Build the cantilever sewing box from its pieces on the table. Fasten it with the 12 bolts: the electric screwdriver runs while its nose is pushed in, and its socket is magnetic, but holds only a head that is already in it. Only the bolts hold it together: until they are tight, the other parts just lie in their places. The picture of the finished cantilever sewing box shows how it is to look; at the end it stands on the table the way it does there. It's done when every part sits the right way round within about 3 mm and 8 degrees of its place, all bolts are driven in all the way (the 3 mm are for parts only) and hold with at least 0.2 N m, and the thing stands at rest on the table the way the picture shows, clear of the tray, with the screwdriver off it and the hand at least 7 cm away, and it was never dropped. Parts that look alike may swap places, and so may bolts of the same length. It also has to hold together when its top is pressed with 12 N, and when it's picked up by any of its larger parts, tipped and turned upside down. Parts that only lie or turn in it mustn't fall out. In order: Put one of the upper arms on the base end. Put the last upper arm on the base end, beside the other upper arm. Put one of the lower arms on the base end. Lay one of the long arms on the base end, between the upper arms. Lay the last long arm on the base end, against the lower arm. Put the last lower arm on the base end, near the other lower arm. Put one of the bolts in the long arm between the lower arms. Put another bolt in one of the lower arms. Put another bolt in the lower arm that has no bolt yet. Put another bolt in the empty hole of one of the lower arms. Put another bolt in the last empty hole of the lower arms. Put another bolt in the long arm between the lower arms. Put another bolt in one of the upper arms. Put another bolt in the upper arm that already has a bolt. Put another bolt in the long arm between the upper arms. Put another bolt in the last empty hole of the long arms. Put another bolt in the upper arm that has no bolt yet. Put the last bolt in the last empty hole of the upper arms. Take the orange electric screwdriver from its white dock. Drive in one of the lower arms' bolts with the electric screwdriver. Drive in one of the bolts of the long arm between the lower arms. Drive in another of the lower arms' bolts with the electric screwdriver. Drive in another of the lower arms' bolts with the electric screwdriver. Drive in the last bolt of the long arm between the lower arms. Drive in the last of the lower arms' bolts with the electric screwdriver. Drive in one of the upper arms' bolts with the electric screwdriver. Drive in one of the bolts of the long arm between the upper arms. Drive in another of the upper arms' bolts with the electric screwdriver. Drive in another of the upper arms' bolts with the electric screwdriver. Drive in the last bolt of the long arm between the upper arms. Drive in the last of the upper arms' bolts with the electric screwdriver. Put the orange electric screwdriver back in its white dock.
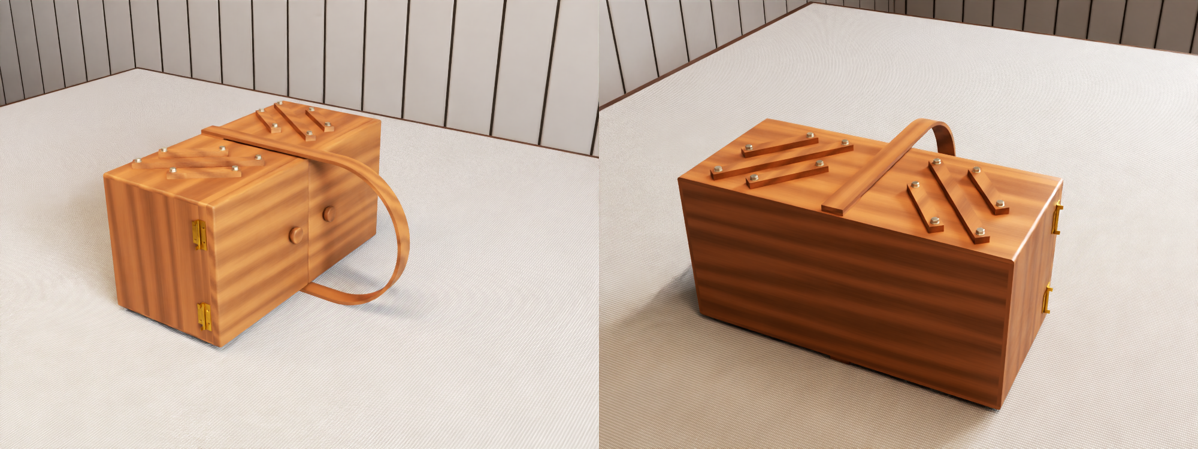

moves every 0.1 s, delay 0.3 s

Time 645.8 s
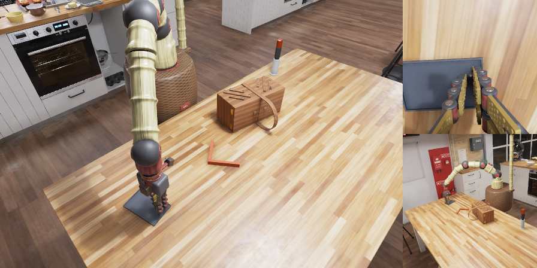C542 R459698380499600500583500445011e453565463

R500499502500500500489
hold
R500496502
hold
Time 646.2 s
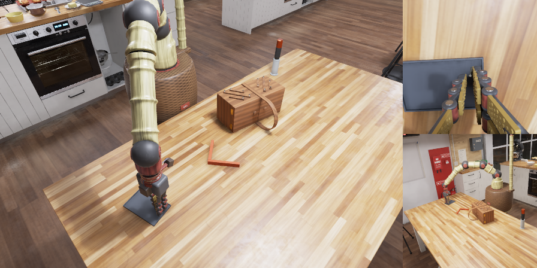C542 R459699380499600500583500445011e453565463

R500499501
hold
R500498501
hold
hold
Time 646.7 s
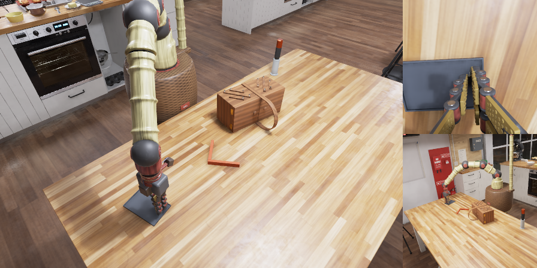C542 R459699380499600500583500445007e453565463

hold
hold
hold
hold
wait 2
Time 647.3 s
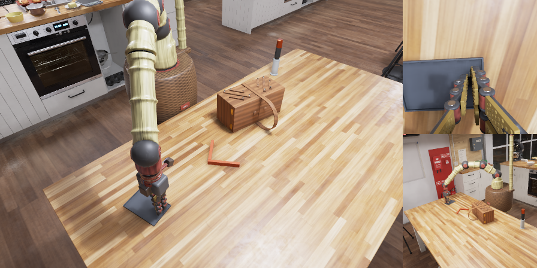C542 R459699380499600500583500445006e453565463

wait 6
R500496502
R500493501
R501489503
R502485506500499500500
R507483514500497500500
R514483523500494500500
R522487534500492500500
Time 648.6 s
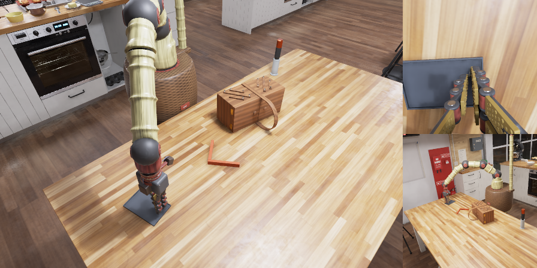C542 R459696381499600500583500445006e453564464

R529491543500490500500
R532494548501489500500
R533495550501488500500
R532496550501488500500
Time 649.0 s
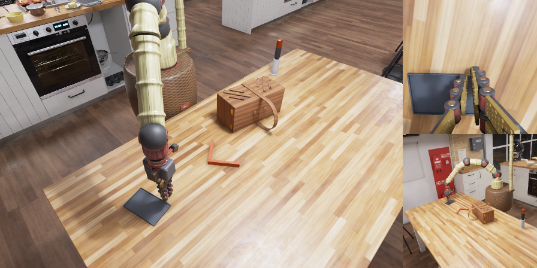C542 R465691391499600499588500452006e456555469

R532497550501488500500
R532497550501488500500
R532496550501488499500
R531497549501488499500
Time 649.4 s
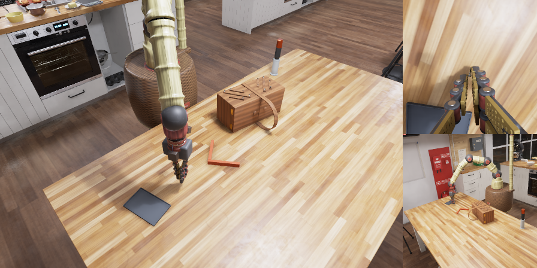C542 R478690410499600499595501467006e463544479

R530498547501488499500
R530499547501488500500
R531497546500488500500
R530498544500489500500
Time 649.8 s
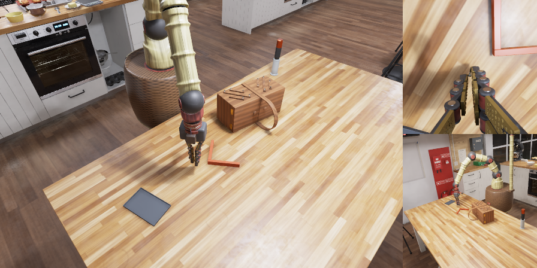C542 R492689432499600499599501486006e472536491

R526502539501491499500
R519506530501493499500
R511510519501495499500
R506510509
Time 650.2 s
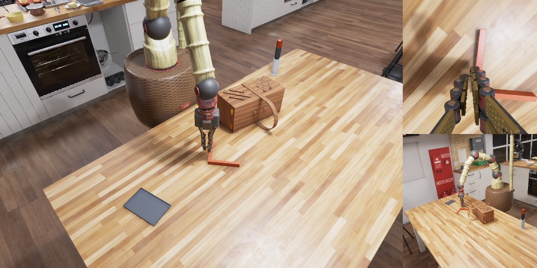C542 R503689448499600498600501500006e477532498

R502508504
R501504501
R499501501
R499500501
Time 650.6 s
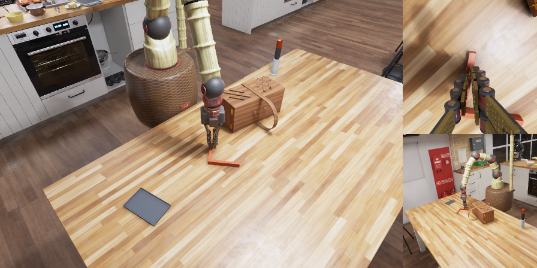C542 R508694455499600500600501506006e482534500

hold
hold
hold
hold
